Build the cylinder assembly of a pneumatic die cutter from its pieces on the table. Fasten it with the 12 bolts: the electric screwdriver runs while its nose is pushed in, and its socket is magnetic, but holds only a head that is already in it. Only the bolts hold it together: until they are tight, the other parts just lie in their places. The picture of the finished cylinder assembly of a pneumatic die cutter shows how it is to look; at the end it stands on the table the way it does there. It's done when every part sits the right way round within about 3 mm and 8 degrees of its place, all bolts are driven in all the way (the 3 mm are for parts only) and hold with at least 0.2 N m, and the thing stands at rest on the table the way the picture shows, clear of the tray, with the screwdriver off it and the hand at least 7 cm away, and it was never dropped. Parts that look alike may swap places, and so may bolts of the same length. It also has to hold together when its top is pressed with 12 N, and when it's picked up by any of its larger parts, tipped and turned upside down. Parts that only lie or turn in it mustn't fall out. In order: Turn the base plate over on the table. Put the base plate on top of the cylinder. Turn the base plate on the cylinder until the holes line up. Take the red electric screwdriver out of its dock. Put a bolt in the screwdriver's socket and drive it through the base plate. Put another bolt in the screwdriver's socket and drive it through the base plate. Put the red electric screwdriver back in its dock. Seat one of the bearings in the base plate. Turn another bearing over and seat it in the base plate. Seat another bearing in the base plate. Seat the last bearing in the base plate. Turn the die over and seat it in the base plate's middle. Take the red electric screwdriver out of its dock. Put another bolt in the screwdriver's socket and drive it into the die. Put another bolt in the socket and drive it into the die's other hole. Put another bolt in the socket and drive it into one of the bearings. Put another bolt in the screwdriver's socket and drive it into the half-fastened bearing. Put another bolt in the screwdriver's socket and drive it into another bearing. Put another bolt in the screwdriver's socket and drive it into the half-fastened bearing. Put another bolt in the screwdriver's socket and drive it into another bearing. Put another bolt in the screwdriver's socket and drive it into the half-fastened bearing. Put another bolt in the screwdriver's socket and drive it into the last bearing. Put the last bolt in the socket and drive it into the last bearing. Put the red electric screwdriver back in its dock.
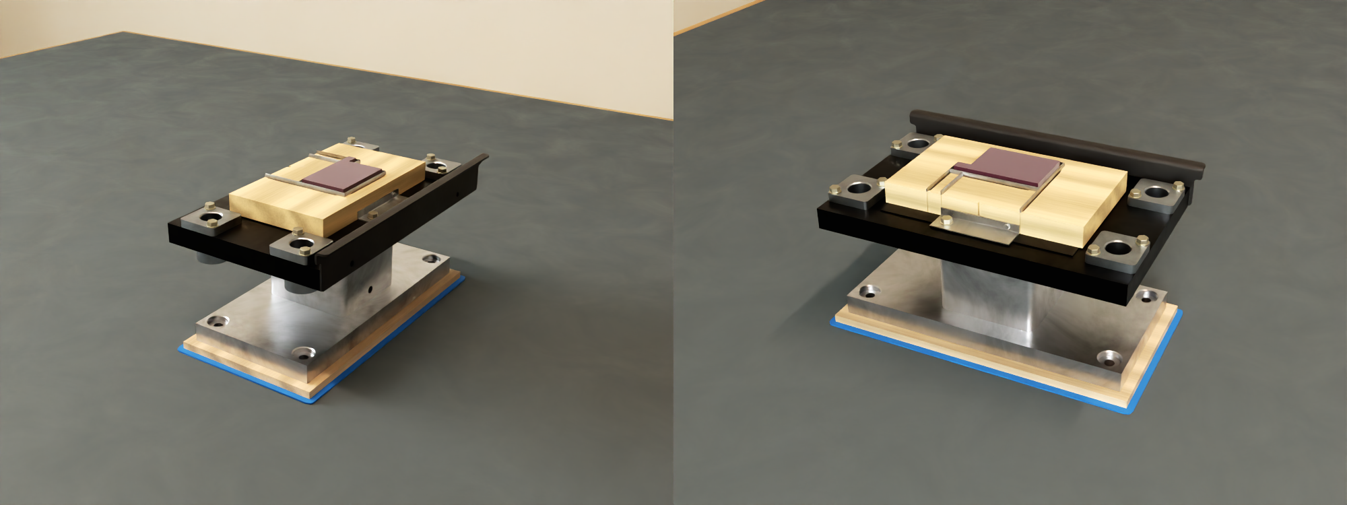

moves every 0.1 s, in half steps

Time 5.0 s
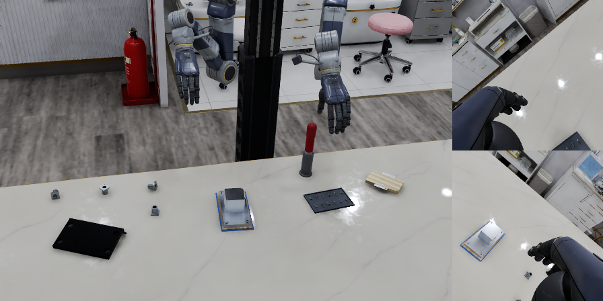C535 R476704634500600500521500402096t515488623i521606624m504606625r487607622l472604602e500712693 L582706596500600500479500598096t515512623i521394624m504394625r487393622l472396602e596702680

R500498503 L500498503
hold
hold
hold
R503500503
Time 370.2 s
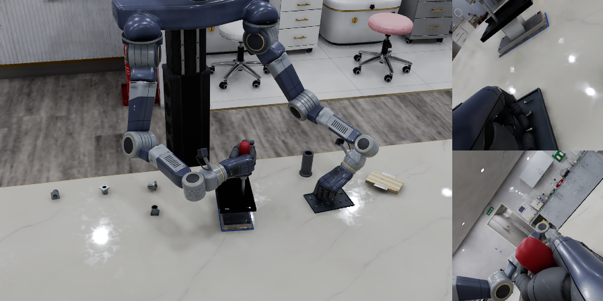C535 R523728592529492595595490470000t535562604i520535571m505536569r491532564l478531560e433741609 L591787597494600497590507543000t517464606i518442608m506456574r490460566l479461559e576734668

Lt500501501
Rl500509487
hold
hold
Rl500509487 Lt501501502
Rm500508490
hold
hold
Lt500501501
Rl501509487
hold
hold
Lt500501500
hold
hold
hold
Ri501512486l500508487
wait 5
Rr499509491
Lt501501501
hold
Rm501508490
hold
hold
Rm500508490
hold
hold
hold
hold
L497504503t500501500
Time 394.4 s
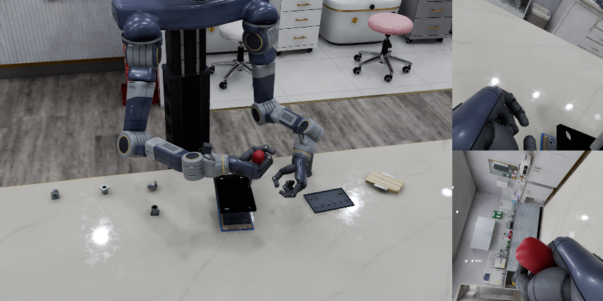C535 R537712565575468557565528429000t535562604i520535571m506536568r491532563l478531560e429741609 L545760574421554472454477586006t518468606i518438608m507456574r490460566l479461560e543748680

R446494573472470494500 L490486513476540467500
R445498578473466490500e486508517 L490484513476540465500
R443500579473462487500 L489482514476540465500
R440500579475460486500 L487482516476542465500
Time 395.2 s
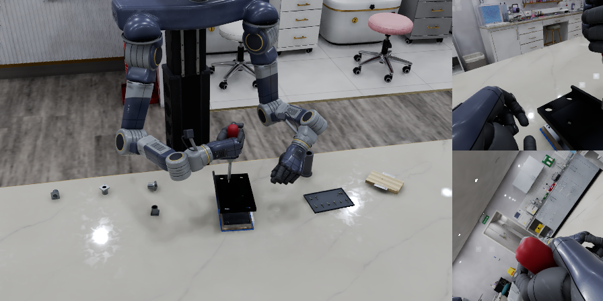C535 R513715597534487593594495465000t535562604i520535571m506536568r491532563l478531560e425744617 L541754581447584488513522597006t518468606i518438608m507456574r490460566l479461560e548748678

R480522528490486496500 L484488516479538467500
R491520514494492497500 L484486518477540466500
R496516507 L484486518476542465500e523494497
R499510504 L486486520476540467500
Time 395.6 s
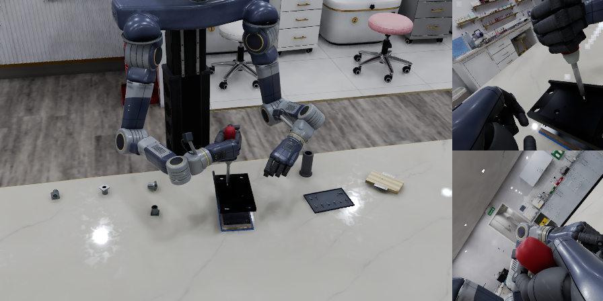C535 R511719600529489595595492470000t535562604i520535571m505536568r491532563l478531561e425745619 L539752584466593486548530583006t518468606i518438608m507456574r490460566l479461560e552747677

L489488517479536470500
L491490514484530476500
Rm500508491 L493492510489520483500
L494496508493512490500
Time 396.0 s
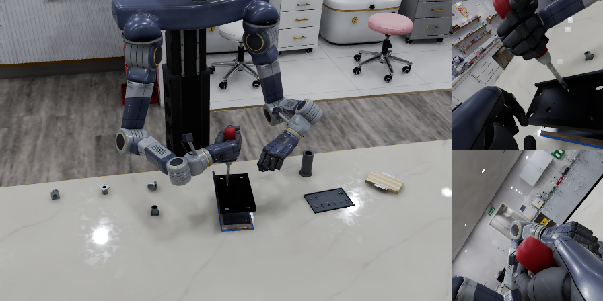C535 R511720600529489595595492470000t535562604i520535571m505536568r491532563l478531561e425745619 L538750586478596481568529568006t518468606i518438608m507456574r490460566l479461560e554746677

L497498506496506496500
hold
Rl500508488
hold
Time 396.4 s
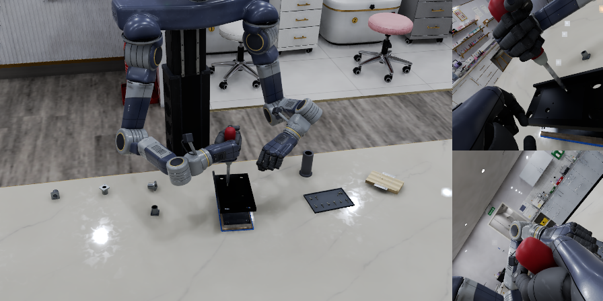C535 R511720600529489595595492470000t535562604i520535571m505536568r491532563l478531561e425745619 L538750587479596480569529566006t518468606i518438608m507456574r490460566l479461560e554746677

hold
Rm501509492
hold
hold
Rm500508491
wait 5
Rm500508490
Rr498509492
hold
Rm500508490
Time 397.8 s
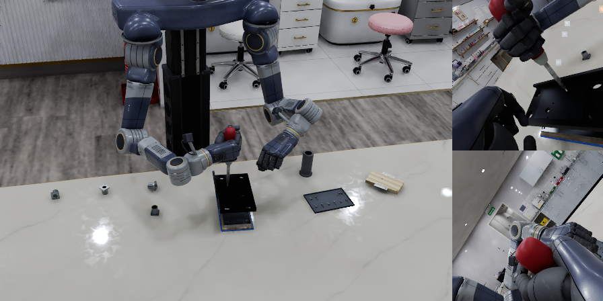C535 R511720600529489595595492470000t535562604i520535571m506536568r490532564l478531561e425745619 L538750587479596480569529566006t518468606i518438608m507456574r490460566l479461560e554746677

hold
Rr499509491l501508487
hold
hold
hold
Rr500509491
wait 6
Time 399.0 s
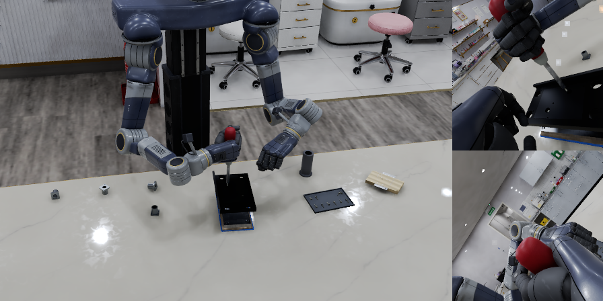C535 R511720600529489595595492470000t535562604i520535571m506536568r491532563l478531560e425745619 L538750587479596480569529566006t518468606i518438608m507456574r490460566l479461560e554746677

hold
Ri502511487
hold
Rm499508491
hold
hold
Rm500508491
Rr499509492
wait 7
Ri502511486r499509491
hold
hold
Rl501508488
hold
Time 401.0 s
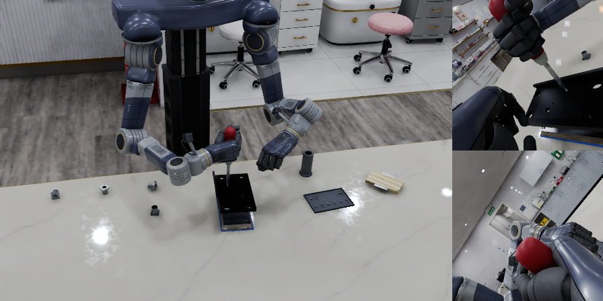C535 R511720600529489595595492470000t535562604i520535571m505536568r491532563l478531560e425745619 L538750587479596480569529566006t518468606i518438608m507456574r490460566l479461560e554746677

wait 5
Ri501511486m501508491l500508488
hold
hold
R499500501
R497504503
R496508504
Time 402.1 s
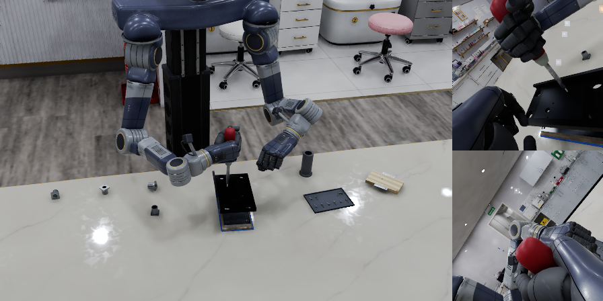C535 R511720600529489595595492470000t535562604i519535571m506536568r491532563l478531560e425745619 L538750587479596480569529566006t518468606i518438608m507456574r490460566l479461560e554746677

R496510504497500500500m500508492
R497508503i502511486
R499504501
hold
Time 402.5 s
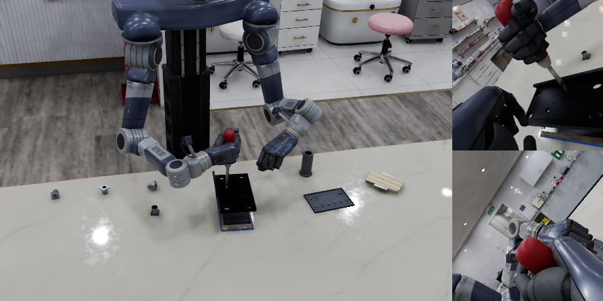C535 R511722600529489595595492470000t535562604i520535571m506536569r491532563l478531560e425745620 L538750587479596480569529566006t518468606i518438608m507456574r490460566l479461560e554746677

Rm499508491
hold
Rl501509488
hold
Rm500508491
hold
hold
hold
hold
hold
hold
Rm500508490
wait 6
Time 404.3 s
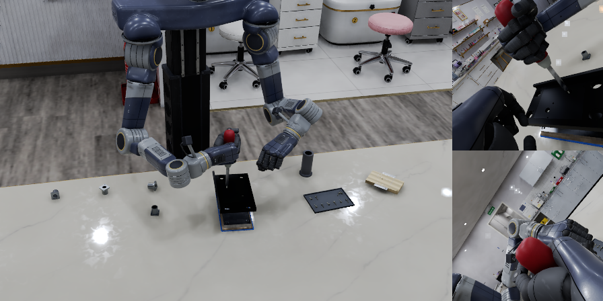C535 R511722600529489595595492470000t535562604i520535571m505536568r491532563l478531561e425745620 L538750587479596480569529566006t518468606i518438608m507456574r490460566l479461560e554746677

hold
hold
Rm501508491l500508487
hold
hold
Rm500508491
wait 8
Rm499508491
hold
hold
hold
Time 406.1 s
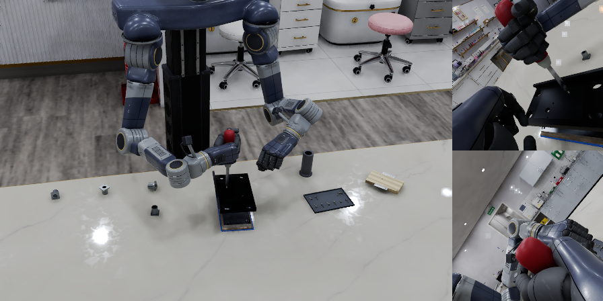C535 R511722600529489595595492470000t535562604i520535571m505536568r491532563l478531560e425745620 L538750587479596480569529566006t518468606i518438608m507456574r490460566l479461560e554746677

Rm500508491
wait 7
Rl501509487
hold
hold
hold
hold
hold
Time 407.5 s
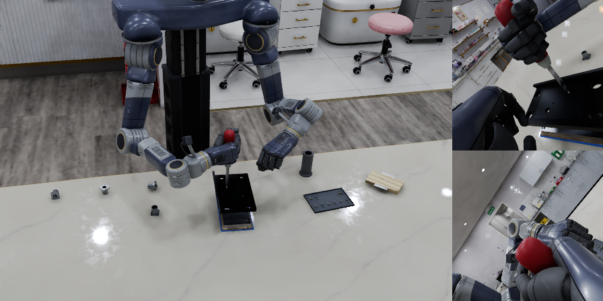C535 R511722600529489595595492470000t535562604i520535571m505536568r491532563l478531560e425745620 L538750587479596480569529566006t518468606i518438608m507456574r490460566l479461560e554746677

Rm501508491
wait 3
Rm500508491
hold
Ri501511486
R499500504
R497500506
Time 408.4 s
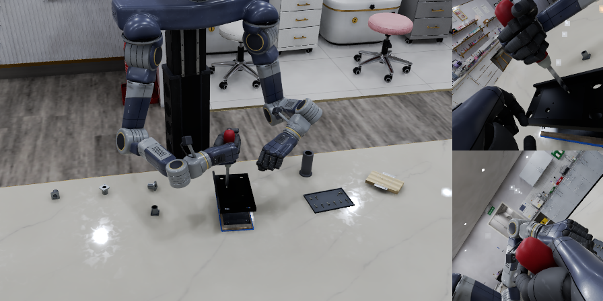C535 R511722600529489595595492470000t535562604i519535571m506536568r491532563l478531560e425745620 L538750587479596480569529566006t518468606i518438608m507456574r490460566l479461560e554746677

R497500506
hold
R500502503m499508491
R500502503
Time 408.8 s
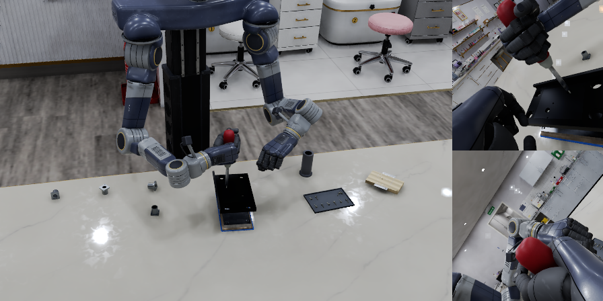C535 R511723601529490595595492470000t535562604i519535571m506536568r491532563l478531560e425745621 L538750587479596480569529566006t518468606i518438608m507456574r490460566l479461560e554746677

R501500504
Rl500508488
hold
R500498506
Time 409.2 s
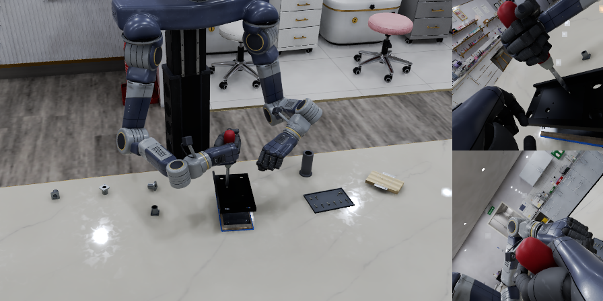C535 R511723601529490595595492470000t535562604i519535571m505536568r491532563l478531560e425745621 L538750587479596480569529566006t518468606i518438608m507456574r490460566l479461560e554746677

R499498507
R496498504i502511485m500508491
R494498503
R494498500
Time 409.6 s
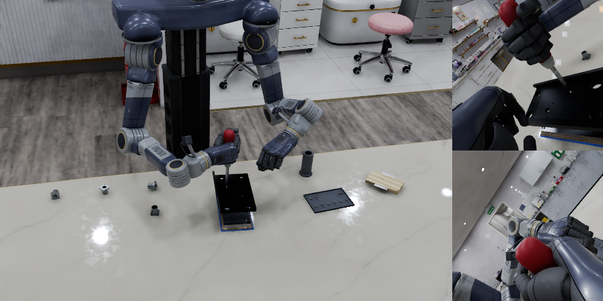C535 R511723602529490595595492470000t535562604i520535571m505536568r491532563l478531560e425746622 L538750587479596480569529566006t518468606i518438608m507456574r490460566l479461560e554746677

R497498497
R500498497
R501498499l501508487
R503498500
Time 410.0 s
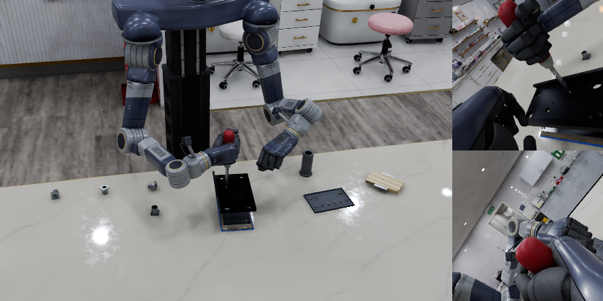C535 R510723601529490595595492470000t535562604i520535571m505536568r491532563l478531560e425745621 L538750587479596480569529566006t518468606i518438608m507456574r490460566l479461560e554746677

R503498503
R501498507m501508491
Ri502511486
R497498506
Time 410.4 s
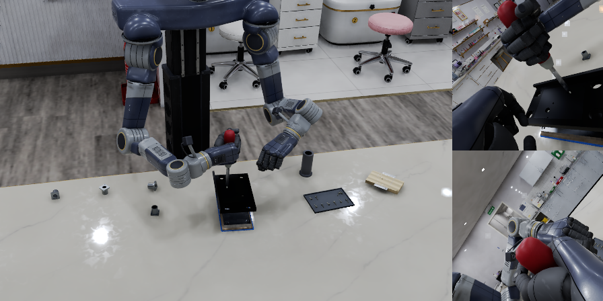C535 R511723601529490595595492470000t535562604i520535571m506536568r491532563l478531560e425745621 L538750587479596480569529566006t518468606i518438608m507456574r490460566l479461560e554746677

R497498503
R496498501
R497498500
hold
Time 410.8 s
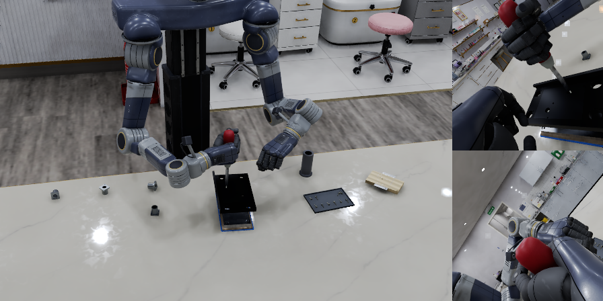C535 R511723601529489595595492470000t535562604i520535571m506536568r491532563l478531560e425745622 L538750587479596480569529566006t518468606i518438608m507456574r490460566l479461560e554746677

Rm500508492
R500500503
hold
Rm499508491
hold
hold
hold
hold
Rm500508491
hold
Rl501509488
hold
Ri501511486
hold
Rm500508490
Rl500508488
hold
hold
hold
Ri502511486
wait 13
Rm501508491
hold
hold
Rm500508491
hold
hold
hold
hold
hold
hold
hold
Rm499508491
hold
hold
hold
Rl501509488
hold
hold
hold
Rm500508491
hold
hold
hold
hold
hold
hold
hold
hold
hold
Rl500508487
hold
R499496501
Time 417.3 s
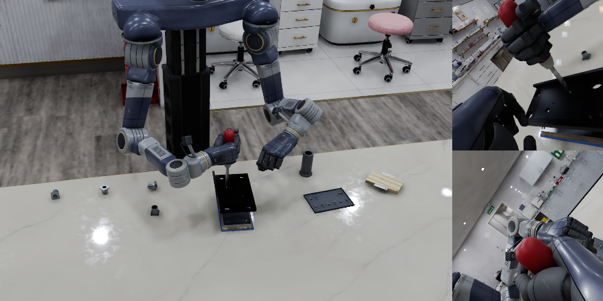C535 R511723601529490595595492470000t535562604i520535571m505536568r491532563l478531560e425745621 L538750587479596480569529566006t518468606i518438608m507456574r490460566l479461560e554746677

R499492501m501509492
R499490501
R499490504i501512487
Rm500508491
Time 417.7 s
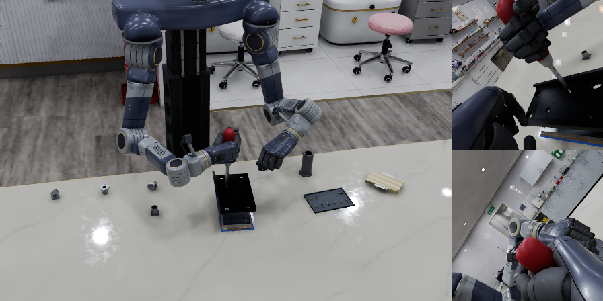C535 R511722601529490595595492470000t535562604i519535571m506536569r491532563l478531560e425745621 L538750587479596480569529566006t518468606i518438608m507456574r490460566l479461560e554746677

hold
hold
hold
Rm500508490
hold
Ri502511486m500507490
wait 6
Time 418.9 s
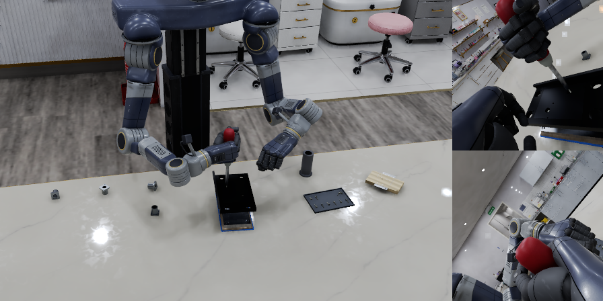C535 R511722601529489595595492470000t535562604i520535571m506536568r491532563l478531561e425745622 L538750587479596480569529566006t518468606i518438608m507456574r490460566l479461560e554746677

hold
hold
hold
hold
Rl501509488
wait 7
Rm499508491
hold
hold
hold
hold
Rm500508491
hold
hold
hold
Rl500508487
hold
Ri502511486
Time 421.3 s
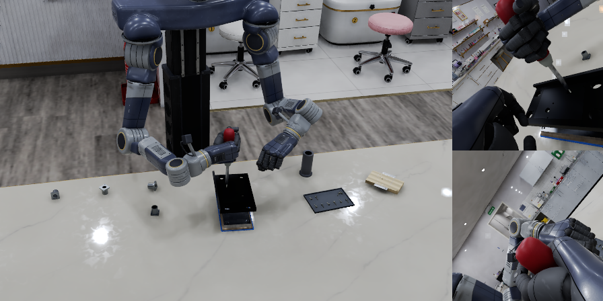C535 R511722601529489595595492470000t535562604i520535571m505536568r491532563l478531560e425745621 L538750587479596480569529566006t518468606i518438608m507456574r490460566l479461560e554746677

hold
hold
Rm501508491
hold
hold
Rm500508491
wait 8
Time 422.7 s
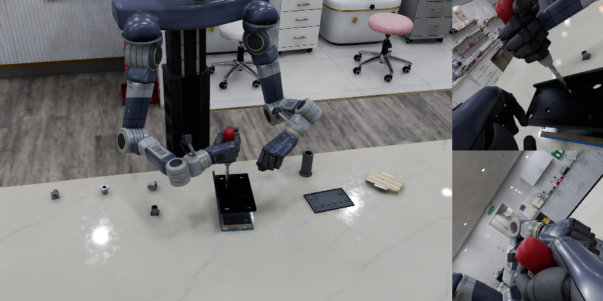C535 R511722601529489595595492470000t535562604i520535571m506536568r491532563l478531560e425745621 L538750587479596480569529566006t518468606i518438608m507456574r490460566l479461560e554746677

hold
Rm499508491
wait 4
Rm500508491
hold
Rl501509487
hold
R499500501
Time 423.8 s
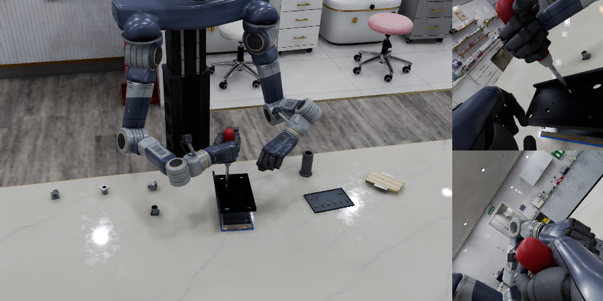C535 R511722601529489595595492470000t535562604i520535571m505536568r491532563l478531560e425745621 L538750587479596480569529566006t518468606i518438608m507456574r490460566l479461560e554746677

R500500500
R501502499
R500504500
R499504501
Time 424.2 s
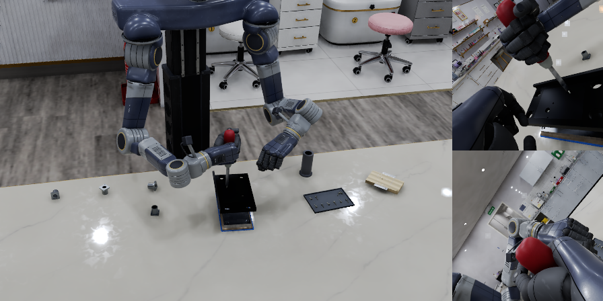C535 R511723601529489595595492470000t535562604i520535571m505536568r491532563l478531560e425745621 L538750587479596480569529566006t518468606i518438608m507456574r490460566l479461560e554746677

R499504501i501511485
hold
R500500503
R501498504
Rm501508491
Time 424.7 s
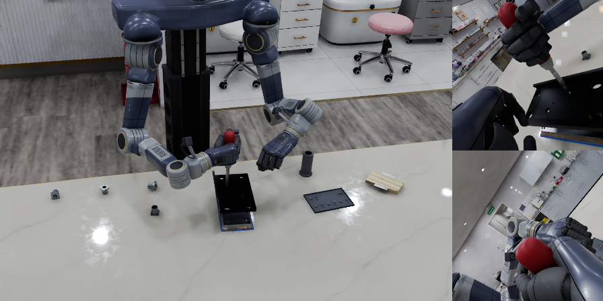C535 R511723601529489595595492470000t535562604i519535571m505536568r491532563l478531560e426745621 L538750587479596480569529566006t518468606i518438608m507456574r490460566l479461560e554746677

R499498504
R496498504
R494498506i502511486l500508488
R494498503
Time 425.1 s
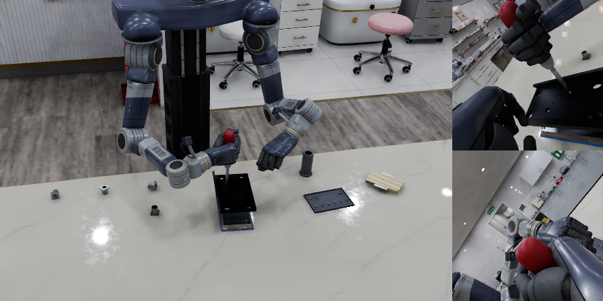C535 R511723601529490595595492470000t535562604i519535571m506536568r491532563l478531560e426746622 L538750587479596480569529566006t518468606i518438608m507456574r490460566l479461560e554746677

R496498499m500508491
R499498499500500500500
R501498499
R503498500
